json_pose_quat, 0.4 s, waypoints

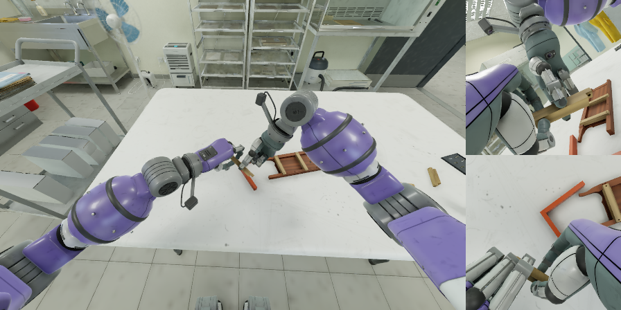R 442 -33 924, -47 66 -58, 59 -26 -77, 7, tips 16 31 124, 16 59 125, 7 45 62, -11 44 55. L 466 -10 925, 43 -47 -77, -42 65 -63, 3, tips 18 -34 106, 18 -58 108, 7 -45 62, -10 -43 56. Base. Head 0 50. Camera 164 0 1307, 64 0 -77, 0 -100 0
{"right": {"position": [0.442, -0.033, 0.924], "rotation": [0.453, -0.790, -0.407, 0.063], "gripper": 0.007, "thumb": [0.016, 0.031, 0.124], "index": [0.016, 0.059, 0.125], "middle": [0.007, 0.045, 0.062], "ring": [-0.011, 0.044, 0.055]}, "left": {"position": [0.466, -0.010, 0.925], "rotation": [0.142, -0.283, 0.898, -0.307], "gripper": 0.003, "thumb": [0.018, -0.034, 0.106], "index": [0.018, -0.058, 0.108], "middle": [0.007, -0.045, 0.062], "ring": [-0.010, -0.043, 0.056]}, "base": [0.000, 0.000, 0.000], "head": [0.000, 0.873]}

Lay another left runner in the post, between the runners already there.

{"right": {"gripper": 0.000, "thumb": [0.017, 0.042, 0.121], "index": [0.018, 0.049, 0.122], "ring": [-0.010, 0.043, 0.056]}, "left": {"position": [0.465, -0.011, 0.924], "gripper": 0.007, "thumb": [0.018, -0.030, 0.106], "index": [0.018, -0.060, 0.108], "middle": [0.007, -0.045, 0.063], "ring": [-0.010, -0.042, 0.056]}}
